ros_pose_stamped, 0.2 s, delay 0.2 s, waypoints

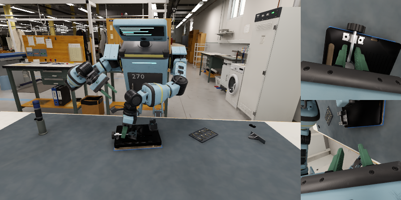R 426 -162 976, 0 73 -68, 25 -66 -71, 38. L 591 -66 808, 7 -26 -96, -98 -18 -2, 20. Base. Camera 1337 122 1271, -94 -6 -33, -7 100 1
right_pose: {position: {x: 0.4256, y: -0.1622, z: 0.9761}, orientation: {x: -0.910, y: -0.116, z: -0.052, w: 0.395}}
right_gripper: {position: 0.0375}
left_pose: {position: {x: 0.5905, y: -0.0664, z: 0.8081}, orientation: {x: 0.762, y: -0.633, z: 0.110, w: 0.081}}
left_gripper: {position: 0.0200}
base: {forward: 0.0000, left: 0.0000, turn_left: 0.000}

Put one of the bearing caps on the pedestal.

right_pose: {position: {x: 0.4250, y: -0.1671, z: 0.9797}, orientation: {x: -0.910, y: -0.116, z: -0.052, w: 0.395}}
left_pose: {position: {x: 0.5905, y: -0.0652, z: 0.8135}, orientation: {x: 0.762, y: -0.633, z: 0.109, w: 0.080}}
left_gripper: {position: 0.0189}
base: {forward: 0.0001, left: -0.0002, turn_left: 0.000}
